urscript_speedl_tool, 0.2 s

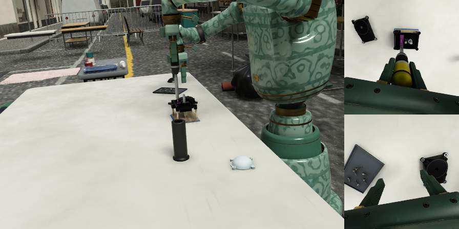R 6 339 1581, 0 100 0, 43 0 -90, 81. L -7 197 1290, -1 100 0, -3 0 -100, 31. Base. Camera 428, -2 31 95, 100 8 0

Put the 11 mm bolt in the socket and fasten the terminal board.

speedl(in_tool([0.000, 0.000, 0.000, 0.00, 0.00, 0.00]), a=5) # right
rq_move(67) # right
speedl(in_tool([0.003, -0.002, 0.012, 0.00, 0.00, 0.00]), a=5) # left
rq_move(206) # left
set_base([0.000, 0.000, 0.00])
